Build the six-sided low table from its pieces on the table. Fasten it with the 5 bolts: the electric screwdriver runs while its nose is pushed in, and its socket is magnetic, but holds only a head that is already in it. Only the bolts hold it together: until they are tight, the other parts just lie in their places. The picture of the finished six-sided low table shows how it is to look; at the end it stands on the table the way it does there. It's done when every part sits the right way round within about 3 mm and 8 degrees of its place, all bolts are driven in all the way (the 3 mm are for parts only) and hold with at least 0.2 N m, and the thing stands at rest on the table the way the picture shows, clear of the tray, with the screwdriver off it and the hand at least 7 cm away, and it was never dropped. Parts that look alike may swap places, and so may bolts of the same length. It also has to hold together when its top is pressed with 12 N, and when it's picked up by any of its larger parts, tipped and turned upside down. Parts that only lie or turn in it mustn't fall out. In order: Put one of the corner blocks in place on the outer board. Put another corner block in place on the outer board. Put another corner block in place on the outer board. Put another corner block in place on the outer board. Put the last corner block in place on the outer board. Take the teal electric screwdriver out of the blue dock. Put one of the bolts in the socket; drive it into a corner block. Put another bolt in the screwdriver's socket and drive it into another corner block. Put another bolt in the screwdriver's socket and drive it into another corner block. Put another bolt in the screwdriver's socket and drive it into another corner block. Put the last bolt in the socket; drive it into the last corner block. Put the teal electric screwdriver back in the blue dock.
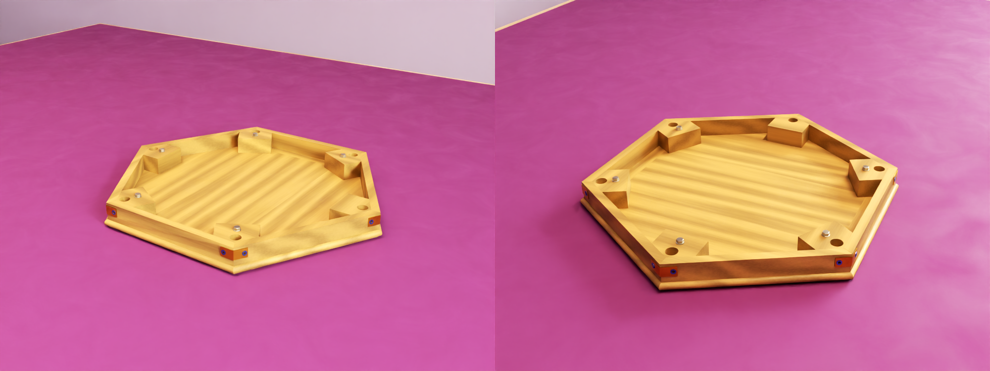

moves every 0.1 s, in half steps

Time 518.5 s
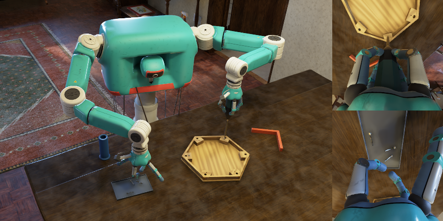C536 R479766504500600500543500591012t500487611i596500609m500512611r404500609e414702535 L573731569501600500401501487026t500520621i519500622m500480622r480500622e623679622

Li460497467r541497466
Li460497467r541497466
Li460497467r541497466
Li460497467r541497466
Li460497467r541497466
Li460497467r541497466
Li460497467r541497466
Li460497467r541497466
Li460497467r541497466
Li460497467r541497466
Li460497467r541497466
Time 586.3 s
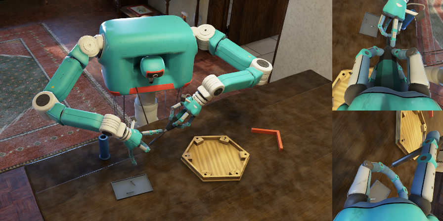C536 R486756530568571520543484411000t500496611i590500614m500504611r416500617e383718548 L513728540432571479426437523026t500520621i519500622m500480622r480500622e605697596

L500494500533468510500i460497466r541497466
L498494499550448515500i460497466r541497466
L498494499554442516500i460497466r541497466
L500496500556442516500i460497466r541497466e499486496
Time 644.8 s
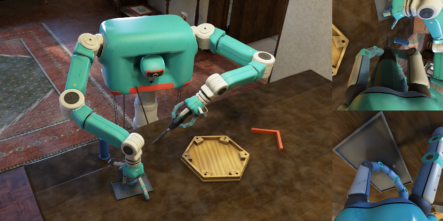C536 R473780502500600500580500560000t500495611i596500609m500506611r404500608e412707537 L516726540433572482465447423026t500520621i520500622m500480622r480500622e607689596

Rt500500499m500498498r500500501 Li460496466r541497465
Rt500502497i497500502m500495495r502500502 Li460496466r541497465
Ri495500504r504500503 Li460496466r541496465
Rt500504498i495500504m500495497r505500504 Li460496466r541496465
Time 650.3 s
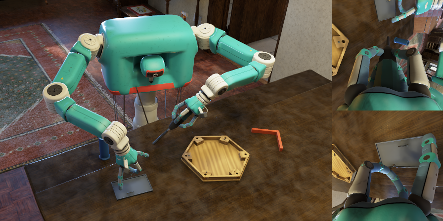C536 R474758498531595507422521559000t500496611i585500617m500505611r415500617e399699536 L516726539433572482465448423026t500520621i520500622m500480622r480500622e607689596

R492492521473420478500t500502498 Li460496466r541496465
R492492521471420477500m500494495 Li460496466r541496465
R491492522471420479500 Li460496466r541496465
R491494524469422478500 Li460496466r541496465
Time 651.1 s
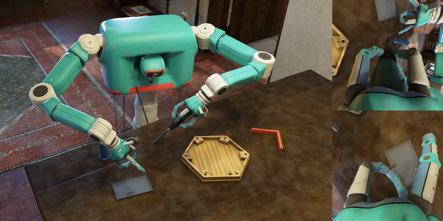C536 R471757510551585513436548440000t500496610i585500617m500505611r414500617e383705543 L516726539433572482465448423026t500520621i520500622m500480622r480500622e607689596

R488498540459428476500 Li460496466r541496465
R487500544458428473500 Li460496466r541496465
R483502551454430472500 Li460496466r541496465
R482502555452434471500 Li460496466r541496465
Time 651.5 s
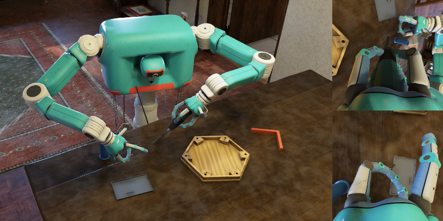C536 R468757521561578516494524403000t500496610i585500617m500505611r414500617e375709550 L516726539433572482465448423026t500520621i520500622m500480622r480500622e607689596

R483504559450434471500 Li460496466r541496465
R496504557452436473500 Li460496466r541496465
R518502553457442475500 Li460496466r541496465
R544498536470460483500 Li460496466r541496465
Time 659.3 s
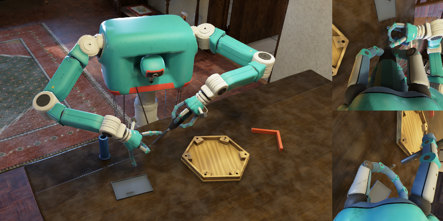C536 R486757531568571520542484411000t500496610i585500617m500505611r414500617e384718549 L516726539433572482465448423026t500520621i520500622m500480622r480500622e607689596

Li460496466r541496465
Li460496466r541496465
Li460496466r541496465
Li460496466r541496465
Li460496466r541496465
Li460496466r541496465
Li460496466r541496465
Li460496466r541496465
Li460496466r541496465
Li460496466r541496465
Li460496466r541496465
L496498501i460496466r541496465
L492502500i460496466r541496465
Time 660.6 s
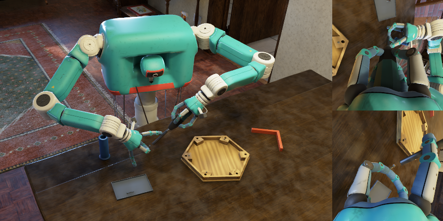C536 R486757531568571520542484411000t500496610i585500617m500505611r414500617e384718549 L515726539433572482465447423026t500520621i520500622m500480622r480500622e606689596

L489502501i460496466r541496465
L491500502i460496466r541496465
L494498500i460496466r541496465
R499494502 L494498500498502499500i460496466r541496465
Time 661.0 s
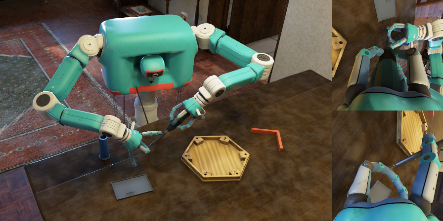C536 R486757531568571520542484411000t500496610i585500617m500505611r414500617e384718549 L514728539433572482464447423026t500520621i520500622m500480622r480500622e605690595

L495498503485514496500i460496466r541496465
L498496506471530493500i460496466r541496465
L500496506461540491500i460496466r541496465
L498496506458544488500i460496466r541496465
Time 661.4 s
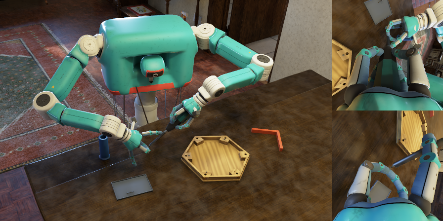C536 R486757531568571520542484411000t500496611i585500617m500505611r414500617e384718549 L513728539433571482445435448026t500520621i520500622m500480622r480500622e605691595

L498496506454546487500i460496466m500542465r541496465
L498496506452550486500i460496466r541496465
L501494504450552485500i460496466r541496465
L499494504450552485500i460496466m500542464r541496465
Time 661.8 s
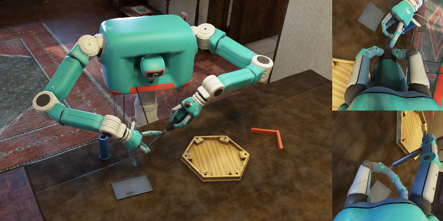C536 R486757531568571520542484411000t500496611i585500617m500505611r414500617e384718549 L513728540433572481427432498026t500520621i519500622m500480622r480500622e605693596

L497494503454548486500i460496466r541496465
L497496503459542490500i460496466r541496465
L498496501492508498500i460496466r541496465
L499496502529470508500i460496466r541496465
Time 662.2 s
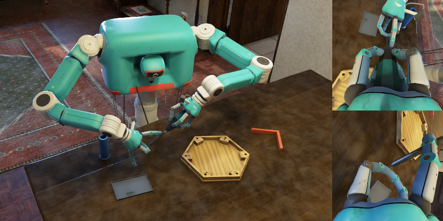C536 R486757531568571520542484411000t500496610i585500616m500505611r414500617e384718549 L513728540433572480426436519026t500520621i519500622m500480622r480500622e605694596

L500496500548450514500i460496466r541496465
L500496500554444516500i460496466r541496465e501488496
L501494498556442516500i460496466r541496465
Rm500494495 L501494498556442516500i460496466r541496465
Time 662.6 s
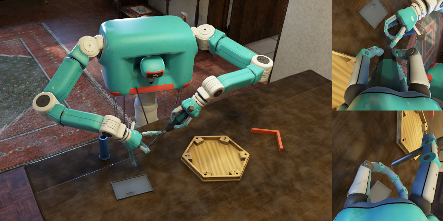C536 R486757531568571520542485411000t500496610i585500616m500505611r414500617e383719549 L513729540433572481435431468026t500520621i520500622m500480622r480500622e605692595

L502494501554444516500i460496466r541496465
L501496502546452513500i460496466r541496465
L499496502513484504500i460496466r541496465
L499494502477522493500i460496466r541496465
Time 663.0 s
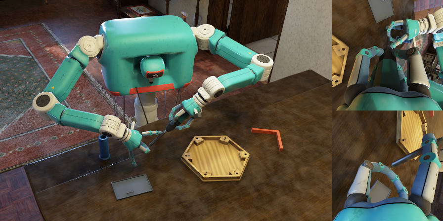C536 R486757530568571520542484411000t500496611i585500616m500505611r414500617e383718549 L513729539432571482453439436026t500520621i520500622m500480622r480500622e605691595

L499494502460542488500i460496466r541496465
L499494502460542488500i460496466r541496465
L499496502487512496500i460496466r541496465
L499496502519480506500i460496466r541496465
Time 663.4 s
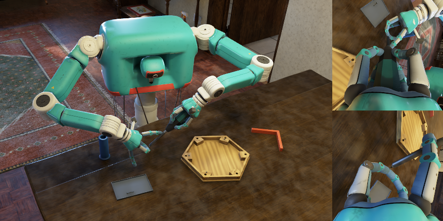C536 R486757531568571520542484411000t500496611i585500616m500504610r414500617e383718549 L513729539433572481441433456026t500520621i520500622m500480622r480500622e605692595

Rm500495496 L501494502521478506500i460496466r541496465
L499494502510490503500i460496466r541496465
Rt500503498m500497498 Li460496466r541496465
Li460496466r541496465
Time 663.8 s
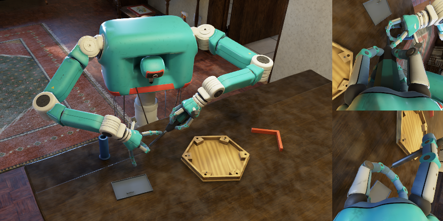C536 R486757531568571520542484411000t500497610i585500616m500503609r414500617e383718549 L513728539433572482446435447026t500520621i520500622m500480622r480500622e605692595

Li460496466r541496465
Li460496466r541496465
Rm500496498 Li460496466r541496465
Li460496466r541496465
Li460496466r541496465
Li460496466r541496465
Li460496466r541496465
Li460496466r541496465
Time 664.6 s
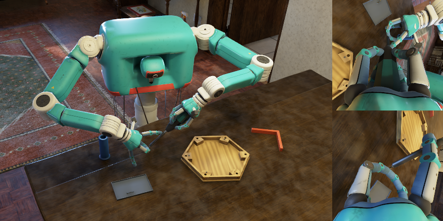C536 R486757531568571520542484411000t500497610i585500616m500503610r414500617e383718549 L513728539433572482446435447026t500520621i520500622m500480622r480500622e605692595

Li460496466r541496465
Rt500503498i500500501m500496497r501500500 Li460496466r541496465
Rt500504497i498500501m500495496r502500501 Li460496466r541496465
Rt500503498i497500502m500496498r502500501 Li460496466r541496465
Ri500500499 Li460496466r541496465
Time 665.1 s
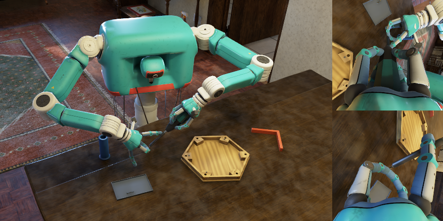C536 R486757531568571520542484411000t500497610i585500617m500503610r416500617e383718549 L513728539433572482446435447026t500520621i520500622m500480622r480500622e605692595

Ri501500499r499500500 Li460496466r541496465
Rm500495497r499500500 Li460496466r541496465
Rt500504497i499500501m500494496r501500501 Li460496466r541496465
Rt500505496i497500502m500494495 Li460496466r541496465
Ri496500503m500493495 Li460496466r541496465
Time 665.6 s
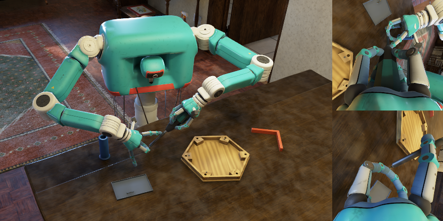C536 R486757531568571520542484411000t500497611i583500618m500503610r416500618e383718549 L513728539433572482446435447026t500520621i520500622m500480622r480500622e605692595

Rt500506496i495500503m500492494r502500501 Li460496466r541496465
Ri495500502r502500501 Li460496466r541496465
Rr503500502 Li460496466r541496465
Ri497500501r503500502 Li460496466r541496465
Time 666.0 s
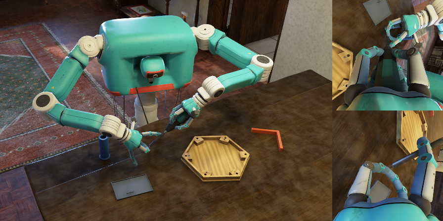C536 R486757531568571520542484411000t500497611i577500621m500503610r419500619e383718549 L513728539433572482446435447026t500520621i520500622m500480622r480500622e605692595

Ri498500501 Li460496466r541496465
Rr501500500 Li460496466r541496465
Rr499500499 Li460496466r541496465
Rr499500499 Li460496466r541496465
Rr502500501 Li460496466r541496465
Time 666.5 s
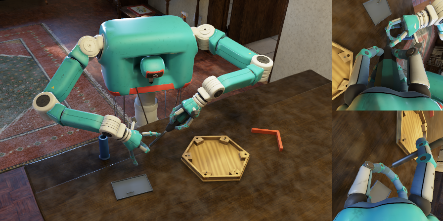C536 R486757531568571520542484411000t500497611i576500621m500503610r421500621e383718549 L513728539433572482446435447026t500520621i520500622m500480622r480500622e605692595

Li460496466r541496465
Li460496466r541496465
Li460496466r541496465
Li460496466r541496465
Li460496466r541496465
Li460496466r541496465
Li460496466r541496465
Li460496467r541496465
Li460496467r541496465
Li460496466r541496465
Li460496466r541496465
Li460496467r541496465
Li460496467r541496465
Li460496467r541496465
Li460496467r541496465
Li460496467r541496465
Li460496467r541496465
Li460496467r541496465
Li460496467r541496465
Li460496467r541496465
Li460496467r541496465
Li460496467r541496465
Li460496467r541496465
Lt500472482i460496467r541496465
Li460496467r541496465
Li460496467r541496465
Li460496466r541496465
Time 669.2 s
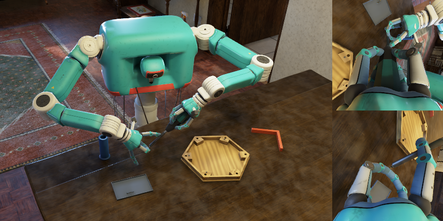C536 R486757531568571520542484411000t500497611i576500621m500503610r422500621e383718549 L513728539433572482446435447026t500520621i520500622m500480622r480500622e605692595

Li460496466r541496465
Li460496466r541496465
Li460496466r541496465
Li460496466r541496465
Li460496466r541496465
Li460496466r541496465
Li460496466r541496465
Li460496466r541496465
Li460496466r541496465
Li460496466r541496465
Li460496466r541496465
Li460496466r541496465
Li460496466r541496465
Li460496466r541496465
Li460496466r541496465
Li460496466r541496465
Li460496466r541496465
Li460496466r541496465
Li460496466r541496465
Li460496466r541496465
Li460496466r541496465
Li460496466r541496465
Li460496466r541496465
Li460496466r541496465
Li460496466r541496465
Li460496466r541496465
Li460496466r541496465
Li460496466r541496465
Li460496466r541496465
Li460496466r541496465
Li460496466r541496465
Li460496466r541496465
Li460496466r541496465
Li460496467r541496465
Li460496467r541496465
Li460496466r541496465
Li460496466r541496465
Li460496466r541496465
Li460496467r541496465
Li460496467r541496465
Li460496466r541496465
Li460496466r541496465
Li460496466r541496465
Li460496467r541496465
Li460496467r541496465
Li460496467r541496465
Li460496466r541496465
Li460496466r541496465
Li460496467r541496465
Li460496467r541496465
Li460496467r541496465
Li460496466r541496465
Li460496466r541496465
Li460496467r541496465
Li460496467r541496465
Li460496467r541496465
Li460496467r541496465
Li460496467r541496465
Li460496467r541496465
Li460496467r541496465
Li460496467r541496465
Li460496467r541496465
Li460496467r541496465
Li460496467r541496465
Li460496467r541496465
Li460496467r541496465
Li460496467r541496465
Li460496467r541496465
Li460496467r541496465
Li460496467r541496465
Li460496467r541496465
Li460496467r541496465
Li460496467r541496465
Li460496467r541496465
Li460496467r541496465
Li460496467r541496465
Li460496467r541496465
R499498502t500505496i501500499m500493495r499500499 Li460496467r541496465
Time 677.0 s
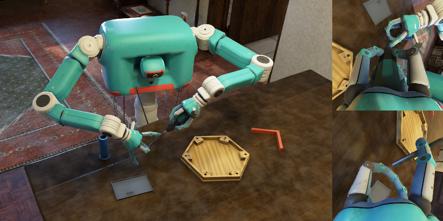C536 R486757531568571520542484411000t500497611i576500621m500503610r422500621e383718549 L513728539433572482446435447026t500520621i520500622m500480622r480500622e605692595

R499496502t500500498i508500496m500498497r493500496 Li460496467r541496465
R498494501t500493500i514500492m500506500r486500491 Li460496467r541496465
Rt500490500i517500490m500510501r485500490 Li460496467r541496465
Ri514500491 Li460496467r541496465
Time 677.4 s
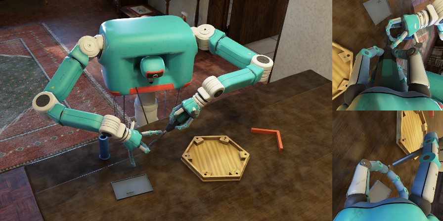C536 R486757530568571520542484411005t500490610i590500613m500508610r410500613e383718549 L513728539433572482446435447026t500520621i520500622m500480622r480500622e605692595

Rt500495501i509500493r492500494 Li460496467r541496465
Li460496467r541496465
Li460496467r541496465
Li460496467r541496465
Li460496467r541496465
Li460496467r541496465
Li460496467r541496465
Li460496467r541496465
Li460496467r541496465
Li460496467r541496465
Li460496467r541496465
Li460496467r541496465
Li460496467r541496465
Li460496467r541496465
Li460496467r541496465
Li460496467r541496465
Li460496467r541496465
Li460496467r541496465
Li460496467r541496465
Li460496467r541496465
Li460496467r541496465
Li460496467r541496465
Li460496467r541496465
Li460496467r541496465
Li460496467r541496465
Li460496467r541496465
Li460496467r541496465
Li460496467r541496465
Li460496467r541496465
Li460496467r541496465
Li460496467r541496465
Li460496467r541496465
Li460496467r541496465
Li460496467r541496465
Li460496467r541496465
Li460496467r541496465
Li460496467r541496465
Li460496467r541496465
Li460496467r541496465
Li460496467r541496465
Li460496467r541496465
Li460496467r541496465
Li460496467r541496465
Li460496467r541496465
Li460496467r541496465
Li460496467r541496465
Li460496467r541496465
Li460496467r541496465
Li460496467r541496465
Li460496467r541496465
Li460496467r541496465
Li460496467r541496465
Li460496467r541496465
Li460496467r541496465
Li460496467r541496465
Li460496467r541496465
Li460496467r541496465
Li460496467r541496465
Li460496467r541496465
Li460496467r541496465
Li460496467r541496465
Li460496467r541496465
Li460496467r541496465
Li460496467r541496465
Li460496467r541496465
Li460496467r541496465
Li460496467r541496465
Li460496467r541496465
Li460496467r541496465
Li460496467r541496465
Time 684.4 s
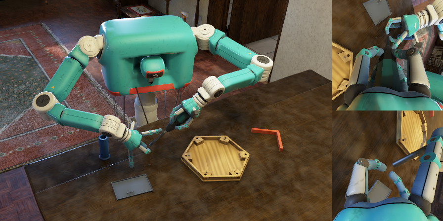C536 R486757530568571520542484411012t500487611i595500609m500513611r404500608e383718549 L513728539432571482446435447026t500520621i520500622m500480622r480500622e605692595

L511484505i460496467r541496465
L528466510501500498500i460496467r541496465
R484496497499500504500 L548458520504500487500i460496467r541496465
R457496490498500508500 L562460531508500467500i460496467r541496465
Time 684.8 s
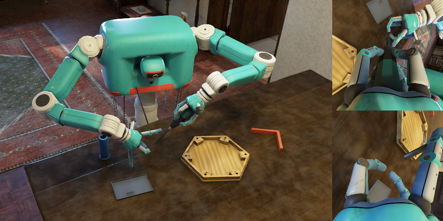C536 R485757530567572520543485411012t500487611i596500609m500513611r404500608e382718549 L519724541436575483443438446026t500520621i520500622m500480622r480500622e608687598

R463498491492498527500 L566470538513500450500i460496467r541496465
R495502503483498559500 L567480542518500439500i460496467r541496465
R525502507478500575500 L567488541518500439500i460496467r541496465
R531502507477502572500 L562490537514500444500i460496467r541496465e482438491
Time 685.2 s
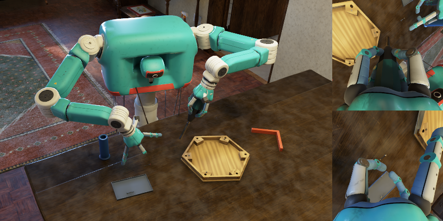C536 R482758529536593511548492412012t500487611i596500609m500513611r404500608e392708540 L535720550472596493424473441026t500520621i520500622m500480622r480500622e607672597

R526502510480500561500 L549492533512500453500i460496467r541496465
R522498509484500547500 L538490528509500461500i460496467r541496465
R515498506489500530500 L523494519507500475500i460496467r541496465
Li460496467r541496465
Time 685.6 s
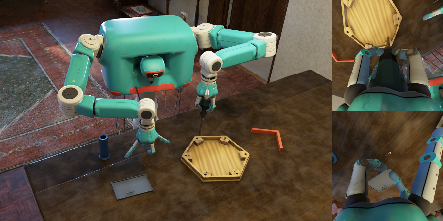C536 R486759530501600499549499413012t500487611i596500609m500513611r404500608e413701535 L544720556499600500420499440026t500520621i520500622m500480622r480500622e604664596

L499494502i460496467m500542463r541496465
Li460496467r541496465
Li460496467r541496465
Li460496467r541496465
Li460496467r541496465
